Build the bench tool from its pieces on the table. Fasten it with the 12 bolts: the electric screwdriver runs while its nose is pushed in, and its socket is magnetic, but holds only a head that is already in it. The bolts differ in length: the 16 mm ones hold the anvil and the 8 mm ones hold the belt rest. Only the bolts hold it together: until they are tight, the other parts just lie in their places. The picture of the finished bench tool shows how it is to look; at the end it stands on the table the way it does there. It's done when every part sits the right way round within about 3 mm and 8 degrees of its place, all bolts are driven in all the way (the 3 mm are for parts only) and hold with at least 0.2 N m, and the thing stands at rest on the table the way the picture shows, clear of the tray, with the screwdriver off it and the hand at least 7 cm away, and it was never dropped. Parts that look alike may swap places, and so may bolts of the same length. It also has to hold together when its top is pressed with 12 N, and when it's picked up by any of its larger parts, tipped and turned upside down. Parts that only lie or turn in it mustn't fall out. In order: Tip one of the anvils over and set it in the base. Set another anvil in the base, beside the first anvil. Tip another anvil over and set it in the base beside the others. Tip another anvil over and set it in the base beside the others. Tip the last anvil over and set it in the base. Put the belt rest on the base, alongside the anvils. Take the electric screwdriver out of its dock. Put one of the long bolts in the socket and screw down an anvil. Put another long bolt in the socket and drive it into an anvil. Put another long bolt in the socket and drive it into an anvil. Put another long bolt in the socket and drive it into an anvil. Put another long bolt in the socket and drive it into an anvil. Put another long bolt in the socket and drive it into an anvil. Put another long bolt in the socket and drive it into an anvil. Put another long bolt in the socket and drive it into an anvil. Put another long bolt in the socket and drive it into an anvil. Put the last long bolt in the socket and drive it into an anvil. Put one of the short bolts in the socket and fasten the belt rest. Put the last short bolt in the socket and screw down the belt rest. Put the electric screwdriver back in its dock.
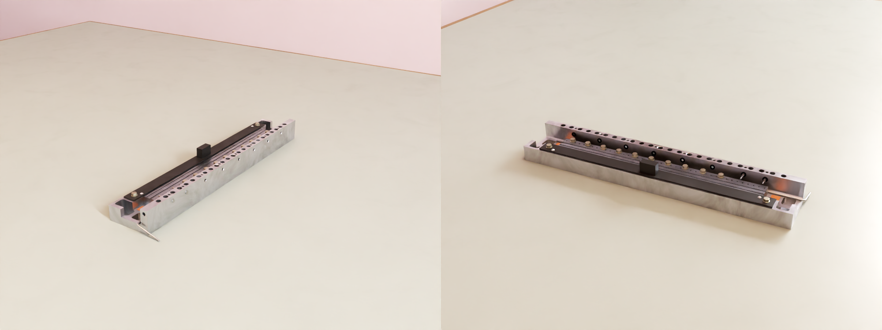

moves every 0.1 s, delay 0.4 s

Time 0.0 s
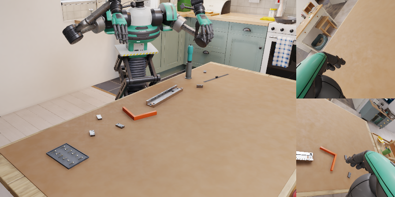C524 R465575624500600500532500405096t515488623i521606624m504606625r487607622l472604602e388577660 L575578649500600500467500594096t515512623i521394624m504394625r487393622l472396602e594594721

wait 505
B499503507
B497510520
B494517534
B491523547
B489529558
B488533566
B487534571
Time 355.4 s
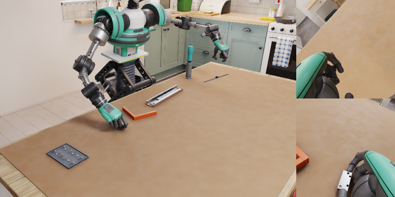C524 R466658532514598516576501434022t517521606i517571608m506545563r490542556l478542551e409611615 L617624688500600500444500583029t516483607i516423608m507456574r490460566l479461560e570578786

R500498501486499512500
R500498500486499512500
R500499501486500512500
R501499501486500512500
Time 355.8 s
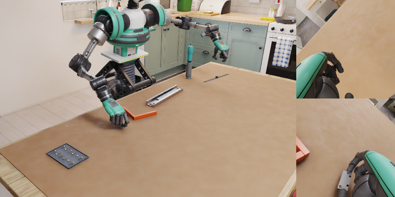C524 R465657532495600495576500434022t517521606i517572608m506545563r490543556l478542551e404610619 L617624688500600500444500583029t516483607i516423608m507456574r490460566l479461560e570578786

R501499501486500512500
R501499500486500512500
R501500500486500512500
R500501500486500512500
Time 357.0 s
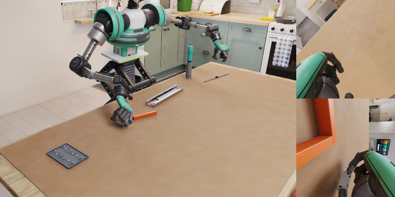C524 R464656530453569445576500435022t517521607i517571608m506545563r490543556l478542551e404616626 L617624688500600500444500583029t516483607i516423608m507456574r490460566l479461560e570578786

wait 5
R500501500
R500502500
R500502500
R500502500
R500503500t501510497
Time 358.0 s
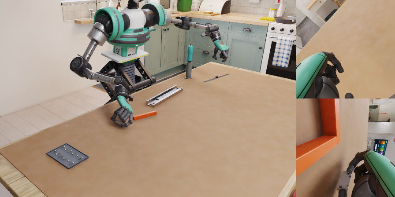C524 R464657530452568445576500435022t517521607i517571608m506545563r490543556l478542551e404616626 L617624688500600500444500583029t516483607i516423608m507456574r490460566l479461560e570578786

R500503501
R500503500
R500503500
R500499500
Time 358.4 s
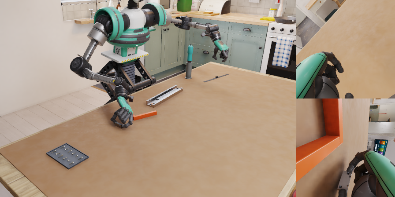C524 R464658530452568445576500435022t517521607i517571608m506545563r490543556l478542551e404617626 L617624688500600500444500583029t516483607i516423608m507456574r490460566l479461560e570578786

hold
R499500500
hold
hold
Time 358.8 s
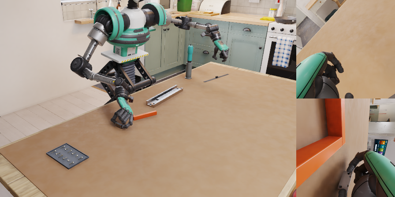C524 R464658530452568445576500435022t517521607i517571608m506545563r490543556l478542551e404617626 L617624688500600500444500583029t516483607i516423608m507456574r490460566l479461560e570578786

hold
Ri501490496
hold
hold
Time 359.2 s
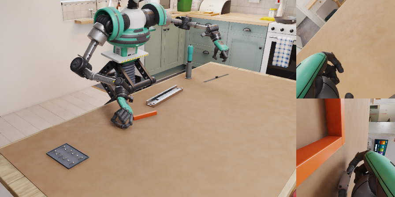C524 R464658530452568445576500435022t517521607i517571608m506545563r490543556l478542551e404617626 L617624688500600500444500583029t516483607i516423608m507456574r490460566l479461560e570578786

Rt500509498i501491497
Rt500504499i500496499
Rt500499500i501500500
Ri500501500
Rt500498500i500502500
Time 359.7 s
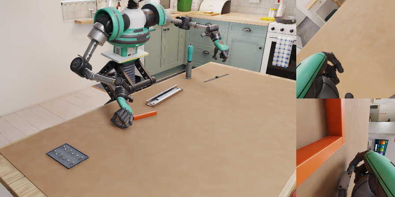C524 R464658530452568445576500435022t517521607i517571608m506545563r490543556l478542551e404617626 L617624688500600500444500583029t516483607i516423608m507456574r490460566l479461560e570578786

Rt499498500i499502500
Rt498496500i499504500
Rt500497500m500500501r500499501l500500501
Rt500498500m500499505r500498503l500499503
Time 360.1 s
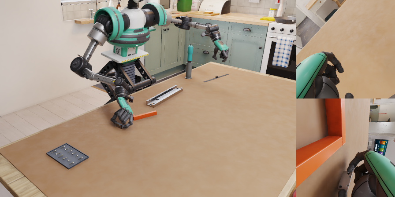C524 R464658530452568445576500435024t517520607i517573608m506545563r490543556l478542551e404617626 L617624688500600500444500583029t516483607i516423608m507456574r490460566l479461560e570578786

Rm500500506r500499503l501497504
Rm500500506r500499506l500499504
Rm500500506l500500502
Rm500499505r500500503l500500502
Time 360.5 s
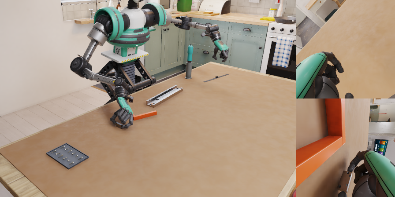C524 R464658530452568445576500435030t516516607i516577608m506545564r490542557l478542551e404617626 L617624688500600500444500583029t516483607i516423608m507456574r490460566l479461560e570578786

Rr500500502
Rr500500502l501500502
hold
Rr500500501l500500502
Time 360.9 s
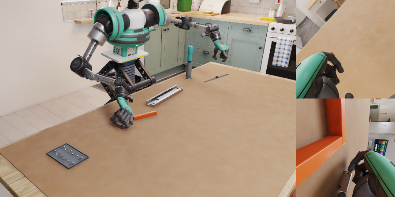C524 R464658530452568445576500435030t516516607i516577608m506544573r490541563l478540556e404617626 L617624688500600500444500583029t516483607i516423608m507456574r490460566l479461560e570578786

Rr500499501
Rl500500501
Rl501500501
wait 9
R500497500
R499488500
R499478500501500499500
R499473499505500496500
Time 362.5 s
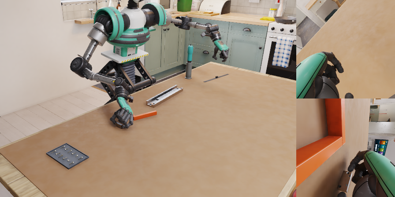C524 R464658530452568445576500435029t516516607i516577608m506543574r490540566l479539559e404617626 L617624688500600500444500583029t516483607i516423608m507456574r490460566l479461560e570578786

R499476499509500492500
R500485499512501489500
R500494499514501488500
R500499499514500488500
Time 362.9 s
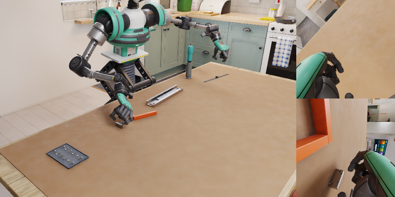C524 R464650530454571447576500435029t516516607i516577608m506543574r490540566l479539559e402614625 L617624688500600500444500583029t516483607i516423608m507456574r490460566l479461560e570578786

R500501499514500488500
R500501499514500488500
R499501499513500488500
R499501499513500488500
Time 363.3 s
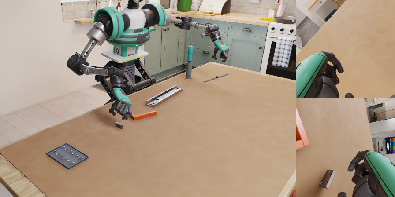C524 R464647530467587462576500435029t516516607i516577608m506543574r490540566l479539559e401611622 L617624688500600500444500583029t516483607i516423608m507456574r490460566l479461560e570578786

R499502499514500488500
R498502499514500488500
R498502499513500488500
R499502499513500488500
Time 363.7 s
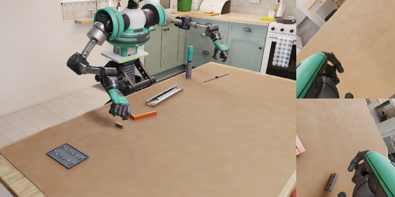C524 R465648531483597481576500435029t516516607i516577608m506543574r490540566l479539559e402610620 L617624688500600500444500583029t516483607i516423608m507456574r490460566l479461560e570578786

R499502498514500488500
R500503498514501488500
R500503499514501488500
R500503499513500488500
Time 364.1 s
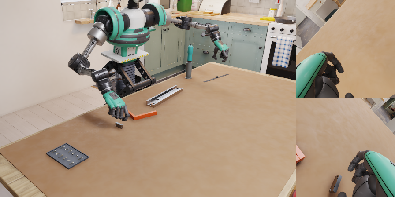C524 R465650531501600502576500435029t516516607i516577608m506543574r490540566l479539559e405610617 L617624688500600500444500583029t516483607i516423608m507456574r490460566l479461560e570578786

R499503499513500488500
R499503499513500489500
R499503499512500490500
R499502499509500492500
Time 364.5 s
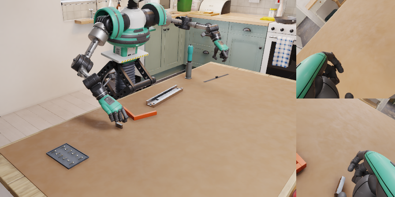C524 R466651531519596522576500434029t516516607i516577608m506543574r490540566l479539559e410609613 L617624688500600500444500583029t516483607i516423608m507456574r490460566l479461560e570578786

R500501500506500494500
R500501501503500497500
hold
hold
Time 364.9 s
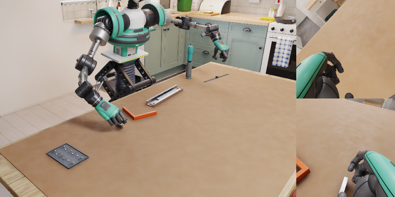C524 R466652532533586538576500435029t516516607i516577608m506543574r490540566l479539559e416607609 L617624688500600500444500583029t516483607i516423608m507456574r490460566l479461560e570578786

hold
hold
hold
hold
hold
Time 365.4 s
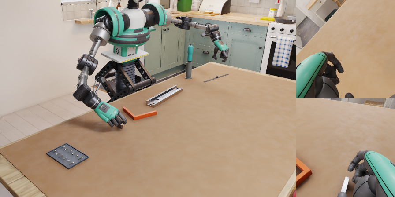C524 R466652532535584541576500435029t516516607i516577608m506543574r490540566l479539559e417607608 L617624688500600500444500583029t516483607i516423608m507456574r490460566l479461560e570578786

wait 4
R500499500
hold
R500500500
R500506500500501500500
R500512501
R500513501501501501500
R500510501
R500508501
R500508501
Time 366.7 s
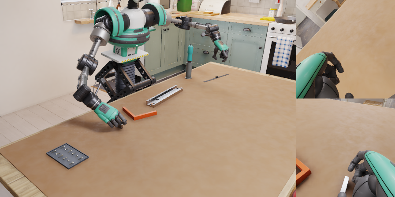C524 R466655532536584541575500434029t516516607i516577608m506543574r490540566l479539559e418607608 L617624688500600500444500583029t516483607i516423608m507456574r490460566l479461560e570578786

hold
R500501500
hold
hold
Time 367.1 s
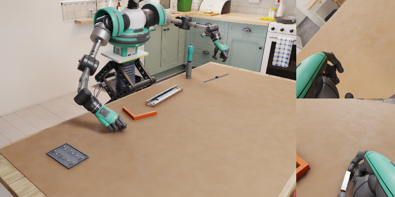C524 R466659532535584541575501433029t516516607i516577608m506543574r490540566l479539559e419608608 L617624688500600500444500583029t516483607i516423608m507456574r490460566l479461560e570578786

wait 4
Rt500504500i500495500
Rt501505500i501495500
Ri501495500
Rt500504500
Rt499500499i500498499
Rt500503499i501495498m500500498r500500498l500500498
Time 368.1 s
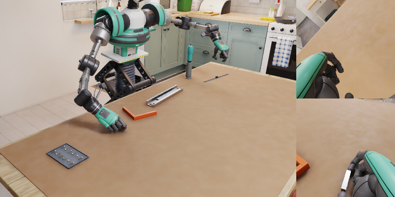C524 R466659532535584541575501433024t517520607i517573608m506543574r490540566l479539559e419608608 L617624688500600500444500583029t516483607i516423608m507456574r490460566l479461560e570578786

Rt500507498i501491497m500500497r500500497
Rt501509498i501491497m500500497l500500497
Rt501509498i501490497m500500497r500500497
Rt501510497m500500497r500500497l501501498
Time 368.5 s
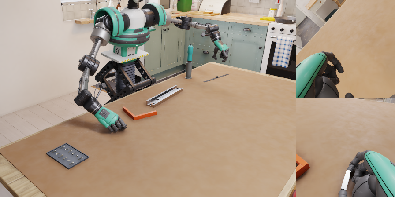C524 R466659532535584541575501433022t516520607i517571607m506544573r490540565l479539558e419608608 L617624688500600500444500583029t516483607i516423608m507456574r490460566l479461560e570578786

Rm500500497r500500497l501501498
Rm500500497r500501497l500501498
Rm500500497l500500498
Rm500500497r500501497l500500498
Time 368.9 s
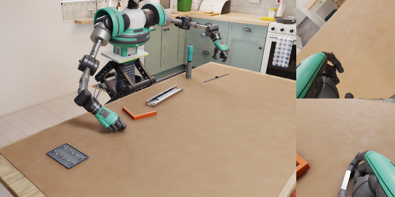C524 R466659532535584541575501433022t517521607i517571608m506544569r490540561l479540555e419608608 L617624688500600500444500583029t516483607i516423608m507456574r490460566l479461560e570578786

Rm500500497l500501498
Rm500501498r500501498l500501498
hold
R500499500497500502500m500501499r500501499
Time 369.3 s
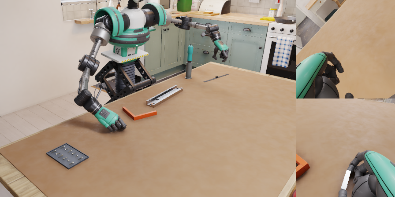C524 R466659532535584541575501433022t517521607i517571608m506544565r490541558l479541553e419608608 L617624688500600500444500583029t516483607i516423608m507456574r490460566l479461560e570578786

R500498500494500505500r500501499
R500497500491500508500r500501499
R500496500488500510500
R500495501486500511500
R500495501486500512500
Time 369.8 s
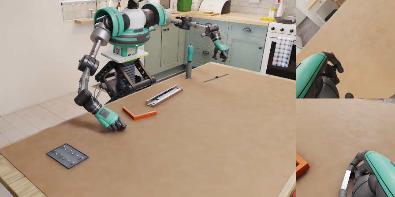C524 R466659532533586538575501433022t517521607i517571608m506545563r490542556l478542551e417609610 L617624688500600500444500583029t516483607i516423608m507456574r490460566l479461560e570578786

R500497501486500512500
R501498502486500512500
R501499501486500512500
R501499500486500512500
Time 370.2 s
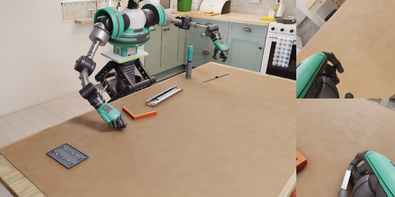C524 R465658532519596522575500433022t517521607i517571608m506545563r490543556l478542551e410611615 L617624688500600500444500583029t516483607i516423608m507456574r490460566l479461560e570578786

R500499500486500513500
R500499500486500513500
R500500500486500512500
R501500501487500512500
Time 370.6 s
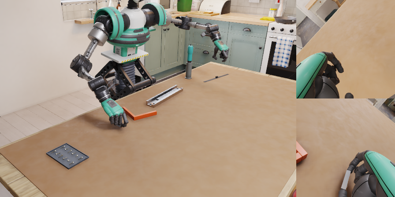C524 R465657531501600501574499433022t517521607i517571608m506545563r490543556l478542551e405612619 L617624688500600500444500583029t516483607i516423608m507456574r490460566l479461560e570578786

R501501501487500513500
R501501501486500513500
R500501501486500512500
R500502501486500512500
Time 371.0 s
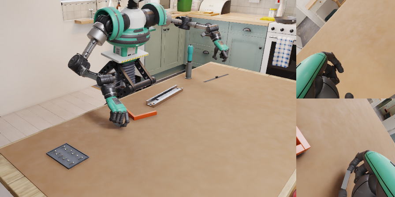C524 R464657530483596480575499433022t517521607i517571608m506545563r490543556l478542551e402612622 L617624688500600500444500583029t516483607i516423608m507456574r490460566l479461560e570578786

R500503501486500513500
R500502500487500512500
R500502500489500510500
R500501501492500507500
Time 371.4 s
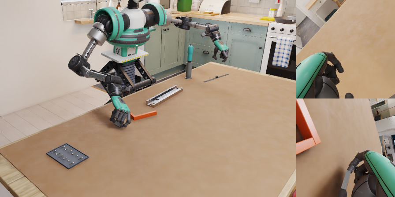C524 R464657530466585461575499433022t517521607i517571608m506545563r490543556l478542551e403615624 L617624688500600500444500583029t516483607i516423608m507456574r490460566l479461560e570578786

R500500501496500504500
R499500501498500502500
R499500500
hold
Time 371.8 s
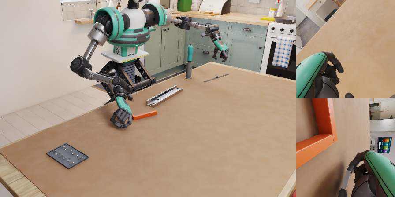C524 R463657529452569446575499434022t517521607i517571608m506545563r490543556l478542551e405617627 L617624688500600500444500583029t516483607i516423608m507456574r490460566l479461560e570578786

hold
hold
hold
hold
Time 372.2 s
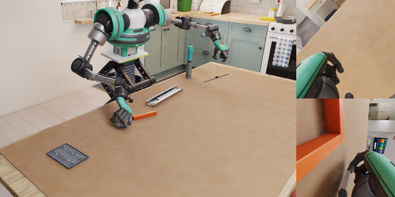C524 R463658529451568445575500434022t517521607i517571608m506545563r490543556l478542551e405618627 L617624688500600500444500583029t516483607i516423608m507456574r490460566l479461560e570578786

hold
R500501500
R500502500
R500502500
R500502500
R500502500
R500502500
R500502501
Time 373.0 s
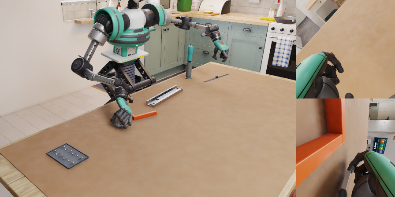C524 R463658529451568445575500433022t517521607i517571608m506545563r490543556l478542551e405618627 L617624688500600500444500583029t516483607i516423608m507456574r490460566l479461560e570578786

R499503501
hold
R500500500t501509498i502489496
hold
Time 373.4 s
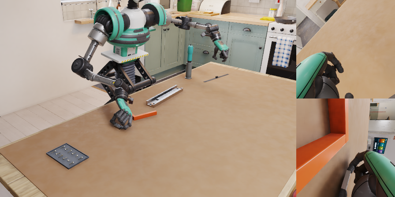C524 R463659529451568445575499434022t516521607i517571608m506545563r490543556l478542551e405618627 L617624688500600500444500583029t516483607i516423608m507456574r490460566l479461560e570578786

hold
hold
hold
hold
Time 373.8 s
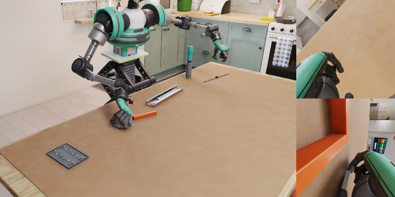C524 R463659529451568445575500433022t516521607i517571608m506545563r490543556l478542551e406618627 L617624688500600500444500583029t516483607i516423608m507456574r490460566l479461560e570578786

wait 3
Rt501508498i501490496
Rt501504499i501495498
Rt500499500i501500500
Ri500501500
Rt500498500i500502500
Rt499498500i500502500
Rt499496500i499504500
Rt499495501i499505500m500499505r500500503l500500503
Rt501498500i499505500m500499506r500499504l500499503
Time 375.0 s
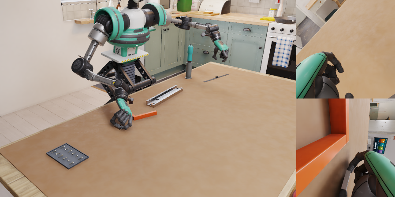C524 R463659529451568445575500434024t516520607i517573608m506545563r490543556l478542551e405618628 L617624688500600500444500583029t516483607i516423608m507456574r490460566l479461560e570578786

Rm500500506r500498507l501498506
Ri500499500m500500506r500499504l500499503
Ri500499500m500500505r500501503l500500503
Rr500500502l500500502
